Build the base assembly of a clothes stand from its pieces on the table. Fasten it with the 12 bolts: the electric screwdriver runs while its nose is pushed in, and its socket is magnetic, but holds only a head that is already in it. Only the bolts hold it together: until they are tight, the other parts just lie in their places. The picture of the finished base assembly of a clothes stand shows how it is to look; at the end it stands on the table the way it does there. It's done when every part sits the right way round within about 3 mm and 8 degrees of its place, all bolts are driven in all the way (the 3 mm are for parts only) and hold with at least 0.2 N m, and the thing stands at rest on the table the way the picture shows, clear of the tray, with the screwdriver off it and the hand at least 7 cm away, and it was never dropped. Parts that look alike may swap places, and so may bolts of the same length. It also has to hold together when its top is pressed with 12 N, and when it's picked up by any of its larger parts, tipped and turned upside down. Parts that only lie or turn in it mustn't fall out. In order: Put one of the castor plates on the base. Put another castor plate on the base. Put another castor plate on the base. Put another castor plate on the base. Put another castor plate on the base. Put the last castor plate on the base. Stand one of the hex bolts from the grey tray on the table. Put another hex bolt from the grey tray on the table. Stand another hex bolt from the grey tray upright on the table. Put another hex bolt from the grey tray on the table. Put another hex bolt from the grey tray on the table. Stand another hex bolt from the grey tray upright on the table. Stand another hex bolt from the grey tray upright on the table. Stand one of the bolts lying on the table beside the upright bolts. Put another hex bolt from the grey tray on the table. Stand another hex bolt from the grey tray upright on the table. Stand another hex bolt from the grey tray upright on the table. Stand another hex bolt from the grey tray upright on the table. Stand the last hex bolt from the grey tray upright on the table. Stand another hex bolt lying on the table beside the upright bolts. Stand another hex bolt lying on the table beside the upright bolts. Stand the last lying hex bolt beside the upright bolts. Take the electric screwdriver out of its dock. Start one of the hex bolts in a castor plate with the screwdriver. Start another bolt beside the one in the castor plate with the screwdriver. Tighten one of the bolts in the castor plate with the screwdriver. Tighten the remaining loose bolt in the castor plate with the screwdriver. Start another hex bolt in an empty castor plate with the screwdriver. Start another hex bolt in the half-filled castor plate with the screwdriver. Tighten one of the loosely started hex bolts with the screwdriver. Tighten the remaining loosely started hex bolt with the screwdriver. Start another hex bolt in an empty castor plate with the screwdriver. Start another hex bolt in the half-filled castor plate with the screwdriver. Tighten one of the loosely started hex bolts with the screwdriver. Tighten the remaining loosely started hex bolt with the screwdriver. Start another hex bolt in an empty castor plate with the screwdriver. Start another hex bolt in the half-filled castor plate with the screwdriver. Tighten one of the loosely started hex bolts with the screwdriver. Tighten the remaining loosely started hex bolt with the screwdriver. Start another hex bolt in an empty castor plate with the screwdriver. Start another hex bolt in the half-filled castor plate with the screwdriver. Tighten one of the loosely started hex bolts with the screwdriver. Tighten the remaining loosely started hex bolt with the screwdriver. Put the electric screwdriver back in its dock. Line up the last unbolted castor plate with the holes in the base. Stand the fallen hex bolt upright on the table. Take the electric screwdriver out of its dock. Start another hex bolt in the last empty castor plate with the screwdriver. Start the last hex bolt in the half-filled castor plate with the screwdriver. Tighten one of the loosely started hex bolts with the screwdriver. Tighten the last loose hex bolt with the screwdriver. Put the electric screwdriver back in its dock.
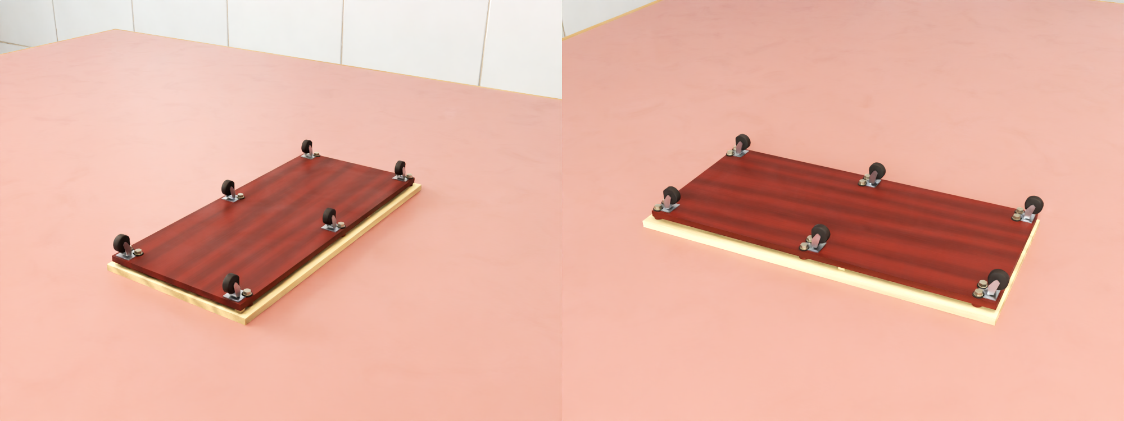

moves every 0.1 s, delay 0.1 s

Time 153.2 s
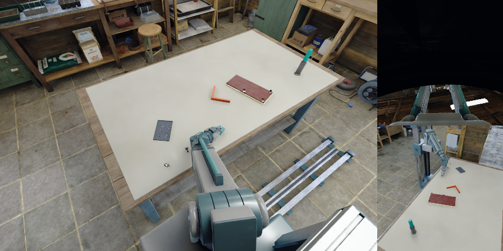C554 R545722406565537567428500569014e511687348

hold
R501495500
hold
hold
hold
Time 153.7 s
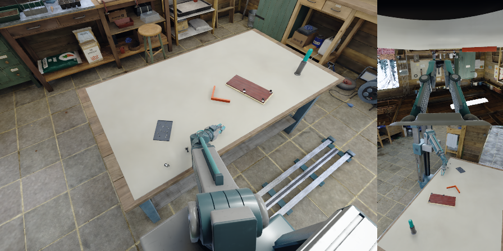C554 R546719406565537567428500569014e511684348

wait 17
B500495500
B500485500
B500472500
R501501501 B500459500
B500449501
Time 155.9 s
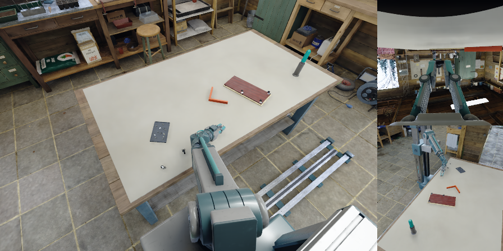C552 R549714413565537567428500569014e513679354

B500441501
B499435501
B499433500
B500433500
B500436500
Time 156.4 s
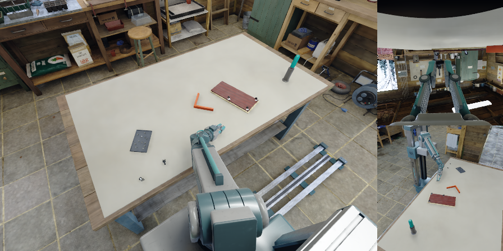C553 R551717411565537566428500570014e514682351

B500442501
B500450501
B500460500
B500471500
B500485500
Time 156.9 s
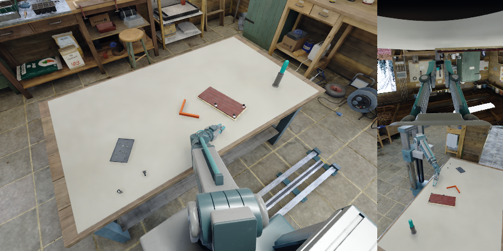C553 R549711413566537566429500571014e513676354

hold
hold
hold
hold
hold
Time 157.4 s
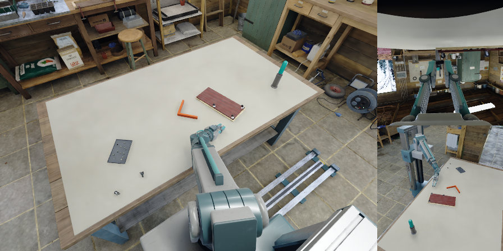C552 R549713412564537567428500569014e515678354

hold
hold
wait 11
R501497502499500501500
R502489507496500504500
R504480515492501509500
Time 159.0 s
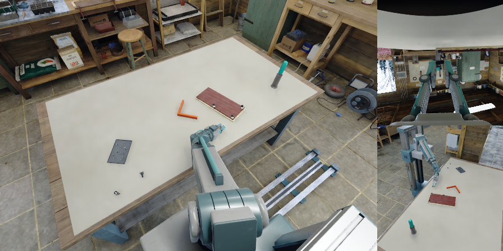C552 R549713412564538567428500569014e515678354

R506471524487501514500
R508469533483501519500
R509473542480500522500
R510479548479500524500
R512486555476500527500
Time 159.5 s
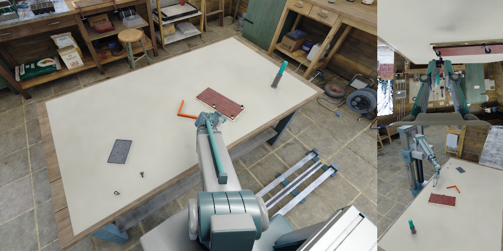C552 R552703423555563555430500571014e520661366

R512491560473500531500
R512496564470500534500
R512499565469500535500
R511501565469500535500
R511501565469501535500
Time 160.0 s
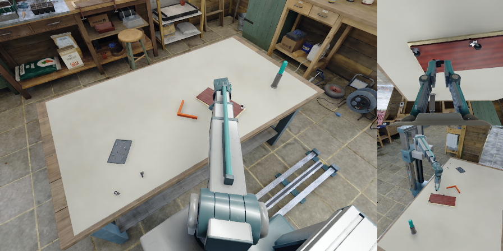C552 R557701446521595523432498573014e539644404

R512501564469501535500
R513501564470501534500
R514505560472501531500
R513509556475501527500
R512515548479501522500
